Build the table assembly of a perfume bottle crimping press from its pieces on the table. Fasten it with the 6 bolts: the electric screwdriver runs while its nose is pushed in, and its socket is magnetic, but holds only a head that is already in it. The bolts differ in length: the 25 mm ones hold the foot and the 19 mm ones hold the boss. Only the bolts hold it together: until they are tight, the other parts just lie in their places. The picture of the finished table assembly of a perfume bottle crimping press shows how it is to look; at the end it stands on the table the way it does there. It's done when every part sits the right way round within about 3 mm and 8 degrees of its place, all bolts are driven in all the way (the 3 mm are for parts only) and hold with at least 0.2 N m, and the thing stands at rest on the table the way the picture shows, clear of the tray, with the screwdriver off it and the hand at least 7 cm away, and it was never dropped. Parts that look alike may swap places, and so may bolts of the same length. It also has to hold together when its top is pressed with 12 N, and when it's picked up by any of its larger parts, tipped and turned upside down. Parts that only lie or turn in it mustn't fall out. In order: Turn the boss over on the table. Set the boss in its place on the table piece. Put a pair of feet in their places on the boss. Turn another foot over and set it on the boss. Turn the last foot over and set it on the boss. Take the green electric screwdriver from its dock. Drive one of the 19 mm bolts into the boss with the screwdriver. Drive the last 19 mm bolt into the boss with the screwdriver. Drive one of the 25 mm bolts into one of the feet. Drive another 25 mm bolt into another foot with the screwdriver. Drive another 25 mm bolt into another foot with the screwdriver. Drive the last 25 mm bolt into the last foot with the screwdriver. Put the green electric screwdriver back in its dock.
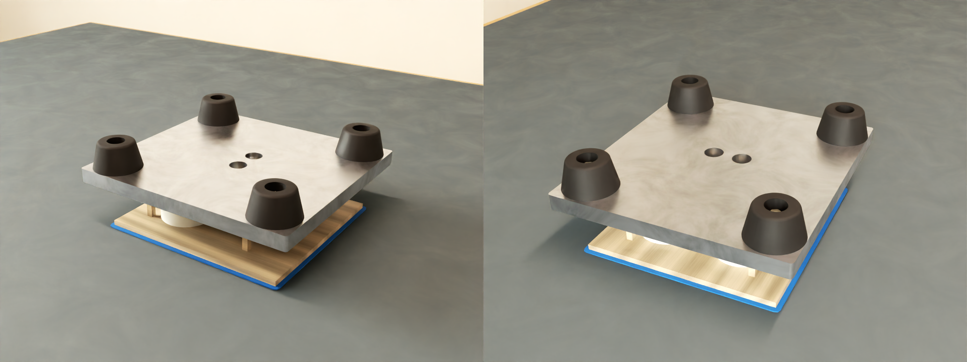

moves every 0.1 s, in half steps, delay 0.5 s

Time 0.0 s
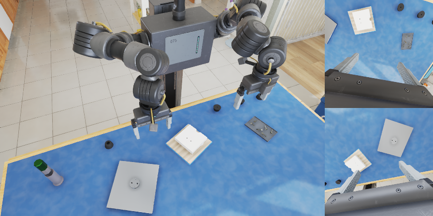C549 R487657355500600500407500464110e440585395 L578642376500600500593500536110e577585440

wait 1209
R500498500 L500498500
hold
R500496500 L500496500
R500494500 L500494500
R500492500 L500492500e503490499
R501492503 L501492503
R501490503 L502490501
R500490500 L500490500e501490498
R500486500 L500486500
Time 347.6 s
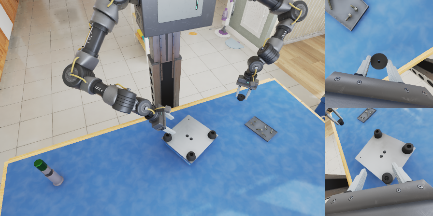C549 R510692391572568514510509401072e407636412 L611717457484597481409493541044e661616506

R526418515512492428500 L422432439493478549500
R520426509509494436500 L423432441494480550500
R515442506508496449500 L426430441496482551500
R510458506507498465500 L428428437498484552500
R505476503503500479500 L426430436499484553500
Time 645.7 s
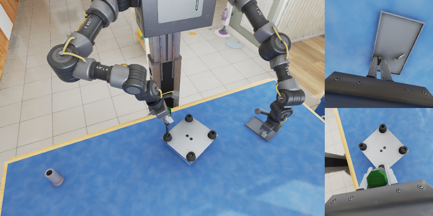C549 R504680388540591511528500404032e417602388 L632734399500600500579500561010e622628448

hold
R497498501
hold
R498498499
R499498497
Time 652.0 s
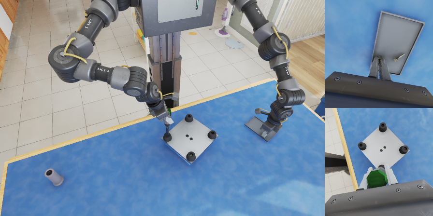C549 R504682389540591511528500404032e417603388 L632734399500600499579501561005e621628447

R499508502
R498508503 L499500497500500500497
hold
R496508502 L500500500
R496508500
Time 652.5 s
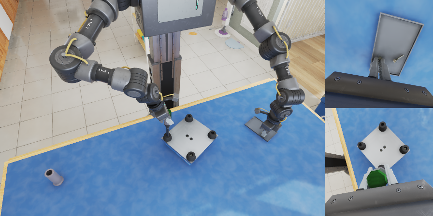C549 R504683388540591511528500404032e418604388 L632734400500600499579501561009e622628448

hold
hold
R498506499
hold
R500508500
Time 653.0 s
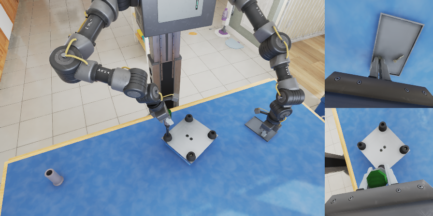C549 R504684389541591511528499404032e417604388 L632734400500600499579501561004e622628448

hold
R499506502
hold
R497506501
R498508499
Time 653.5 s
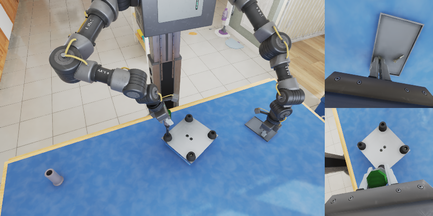C549 R504684388541591511528500404032e418604388 L632734400500600499579501561004e622628448

hold
R500508500
hold
hold
R498508499
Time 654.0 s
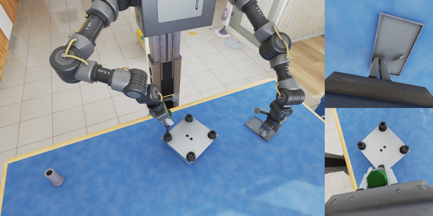C549 R504684389541591511528499404032e418604388 L632734400500600499579500561004e622628448

hold
R497508501
hold
hold
hold
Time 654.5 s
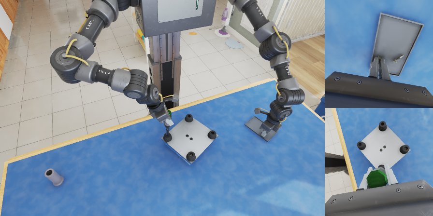C549 R504684388540591511528500404032e418605388 L632734400500600499579501561004e622628448

R500508500
hold
R499508502
hold
hold
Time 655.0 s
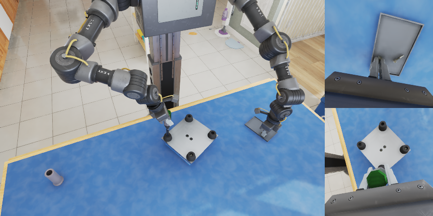C549 R504685389541591511528499404032e418605388 L632734400500600499579501561004e622628448

hold
hold
hold
hold
hold
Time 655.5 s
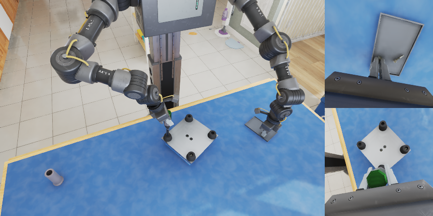C549 R504685389540591511528499404032e418605388 L632734400500600499579500561004e622628448

hold
hold
hold
hold
hold
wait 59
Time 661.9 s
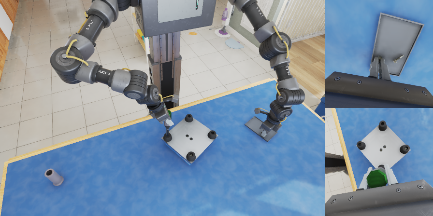C549 R504685389540591511528499404032e418605388 L632734400500600499579500561004e622628448

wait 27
R499502502 L500494500
R497498501 L498484499
R497490501 L497468501500502500500
R497478501 L495456501499506502500
R502460501 L487452502495520504500
R507444504 L479454504490536506500e556470530
R522440510 L469464505483556509500
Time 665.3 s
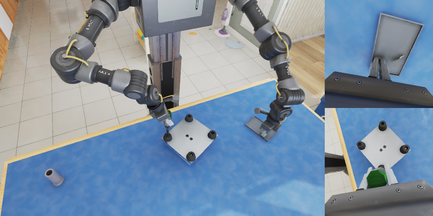C549 R504684389541591511528499404032e418605388 L632732400500600499579500561004e624627449

R539440513 L462474506477574512500
R561446519e556470475 L457482507472584512500
R580454526 L455484506469588510500
R591458534 L454484503466588506500e534486538
R598456538 L452484502461588503500
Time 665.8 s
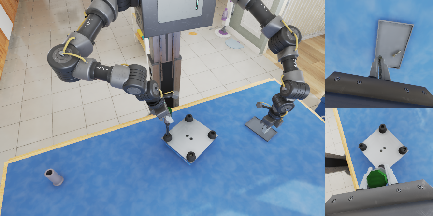C549 R506675389540591511527500404032e418600387 L628722400496600493591507540004e637621456

R598460543 L450482503457586498500
R593462542 L449482505455584497500
R594460541 L450480503451582493500
R594460538 L453482505448580490500e518494529
R598458538501502498500 L452482507445578487500
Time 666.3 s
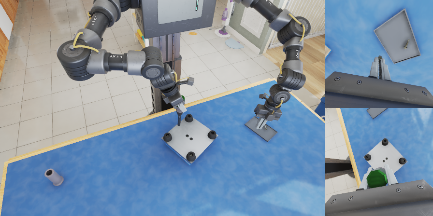C549 R523664395540591511528500404032e438593380 L617718401479595478595514471004e648617467

R595462536e600468514 L452482507444574486500
R588466532 L452480507441572482500e508506526
R574472529 L455478506436570479500
R553478519 L453478505433566475500
R532488512 L452482507432562474500
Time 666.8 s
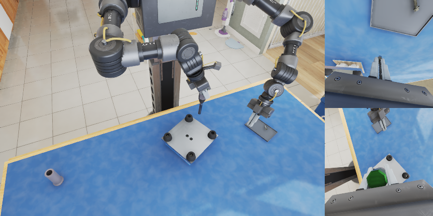C549 R548655405540591511528500404032e464588380 L605713403462584462550485415004e653616475

R514492504 L452480507428560472500e496516511
L453480505428556470500
L454480508426550469500
L456482509424546468500
L455480511420542463500
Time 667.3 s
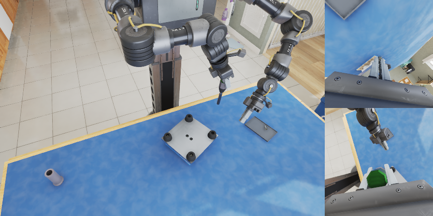C549 R567648411541591511527500404032e482583384 L592708404446566448485431429004e654619480

L452478507420538463500e481530496
L450478510418534462500
L454478508419530460500
L456480509417526459500
L459478506417520459500
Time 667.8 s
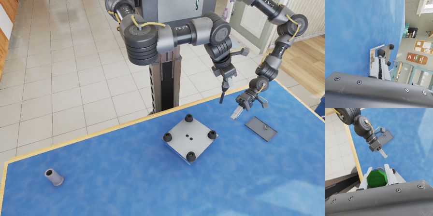C549 R568648411541590511527500404032e482583384 L582703406436546439447415491004e652624482

R499502502 L459480506424516463500e470534487
R500508500 L466482506436510470500
R498518499 L475486504455508478500
R499524497 L485492503473504487500
R498526499 L493496500487502495500
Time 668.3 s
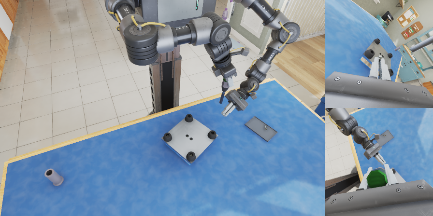C549 R568648411541590511527500404032e482583384 L570698408429522432431457558004e646633481

R497524501 L497500501
R499518502
R499510502
hold
hold
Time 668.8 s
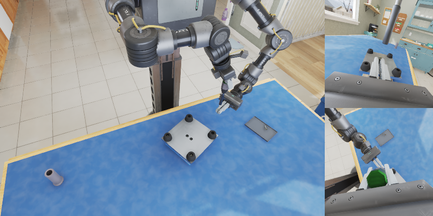C549 R568652411541591511527500404032e482586384 L564694409427506432432500573004e641637480

R498498499
hold
hold
hold
hold
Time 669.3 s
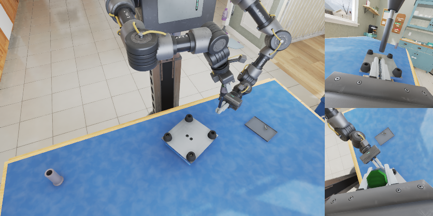C549 R568655411541591511527500404032e482588384 L564694409427506432432500573004e641638480

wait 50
R499502502
R499506502
R497510501
R498512499
R500510500
R499506502
R501504503
R499506502
R499506502
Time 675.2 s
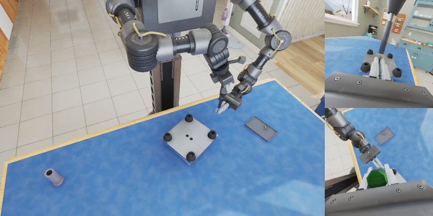C549 R567658411541591511527500404032e482590384 L564694409427506432432500573004e641638480

R497508501
R498510499
R498510499
R498508499
hold
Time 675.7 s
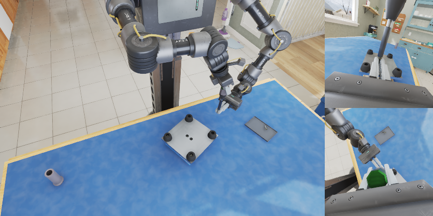C549 R568659411541590511527500404032e482591385 L564695409427506432432500573004e641638480

hold
hold
hold
hold
R500500500
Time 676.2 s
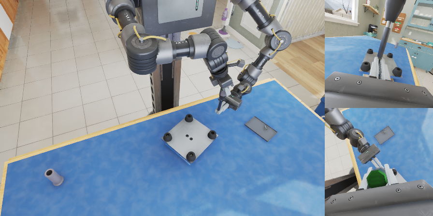C549 R568660411541590511527500404032e482592385 L564695409427507432432500573005e641638480

R499496502
hold
R499498502
hold
hold
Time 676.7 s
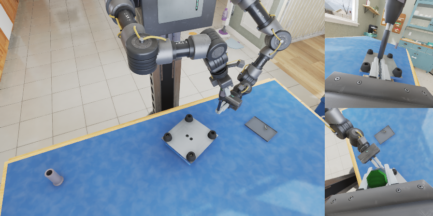C549 R567661411541591511527500404032e482592385 L564695409427506432432500573004e641638480

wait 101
L500498500500500500513
hold
hold
hold
L499500502
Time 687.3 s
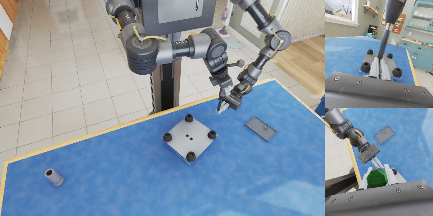C549 R567660411541591511527500404032e481592385 L564694409427506432432500573004e641638480

R500496500 L501500505
R500494500 L507500511
R497492501 L520502516504500498500
R495492501 L534504522509500496500
R482494503 L555510520521498491500
R464496507 L571518518533496487500
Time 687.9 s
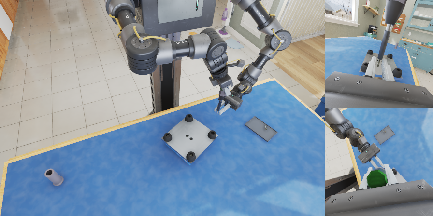C549 R567660411541591511527500404032e481592385 L564694409427506432432500573017e641637480

R440504512 L585526510549494480500e556422519
R421514517 L595536504561490475500
R406520522 L602542499567486472500e543416502
R399524522 L605544498568484470500
R408528519499498502500 L605540498567480467500
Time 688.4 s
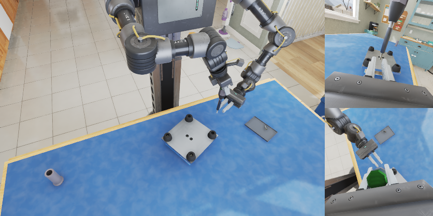C549 R564659412541591511527500404032e478592384 L575696414429519433431494572017e649629484

R422534515 L611540500567476465500
R446538510 L614540499563474463500e491456439
R465540508502500501500 L618538497563472460500
R484538504 L611536495558472460500
R494534503e492522507 L605534494554472459500
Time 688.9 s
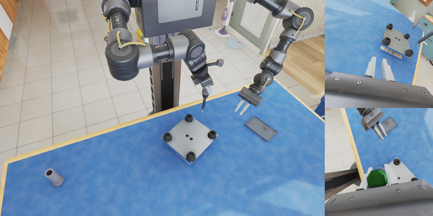C549 R542665417541591511527499404032e460597381 L600707414448569450419477553017e659610482

R500524500 L585538496543476465500
R500514500 L562544497533480471500
L537550500520488482500
L518546501509494489500
L507538504
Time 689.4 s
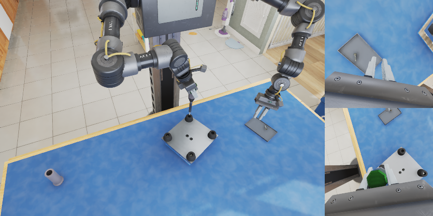C549 R534674419541591511527500404032e452605382 L626715413481596481404486524017e652602464

R501498503 L501526503
L499514502
hold
hold
hold
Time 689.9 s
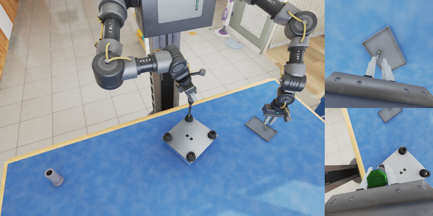C549 R534677419540591511527500404032e452606383 L638726413500600500401500510017e641610453

hold
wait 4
L500500500
hold
hold
hold
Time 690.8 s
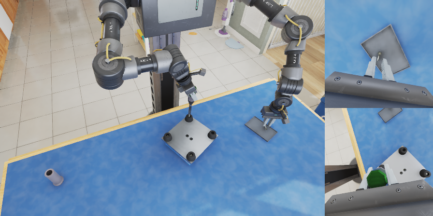C549 R534677419540591511527500404032e452607383 L638729413500600500401500510017e640611453

hold
hold
hold
hold
hold
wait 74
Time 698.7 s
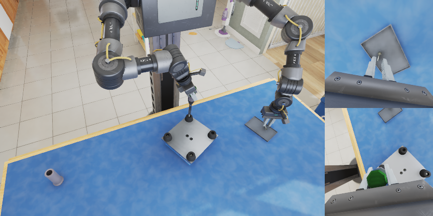C549 R534677419540591511527500404032e452607383 L638729413500600500401500510017e640611453

hold
hold
hold
hold
hold
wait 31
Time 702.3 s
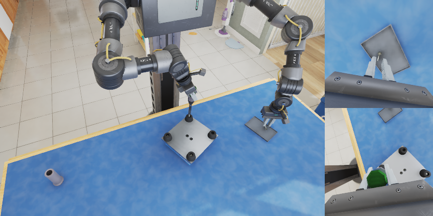C549 R534677419540591511527500404032e452607383 L638729413500600500401500510017e640611453

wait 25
R500498500 L500502500
L499506497
R500500500 L501510498
R500502500 L501512498
R500504500 L501512498
R500504500 L501512498
R498506499 L500510500
R498506499 L500506500
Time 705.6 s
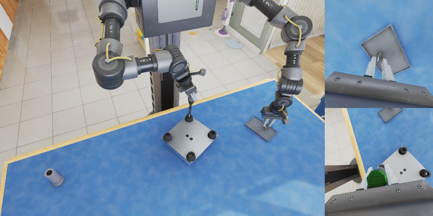C549 R534677419540591511527500404032e452607383 L638730413500600500401500510017e639612453

R498504499
R500504500 L500500500
hold
hold
hold
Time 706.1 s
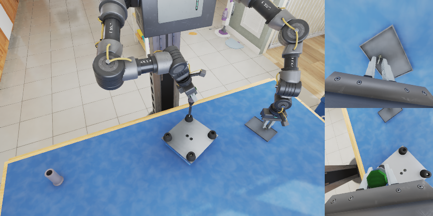C549 R534678419540591511527500404032e452608383 L639733412500600500401500510017e637615452

hold
hold
hold
hold
hold
hold
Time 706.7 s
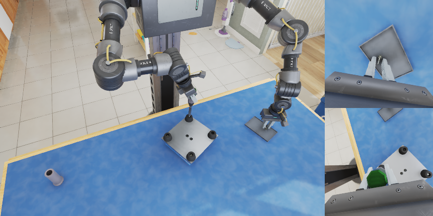C549 R534679418540591511527500404032e452609383 L639733412500600500401500510017e637615452

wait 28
R498500499 L500500500500500500489
R497504498
R497506498
R497508501 L497500501500500500497
R499508502
R499510502
R500510500 L500500500500500500508
R500510500 L500498500
R500508500
R498510499
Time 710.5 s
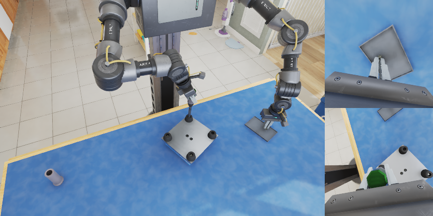C549 R534681418541591511527500404032e451610384 L638733412500600500401500510004e637615452

L498498499500500500514
R500508500 L498498499500500500504
hold
R499506502
R497506501 L501502498
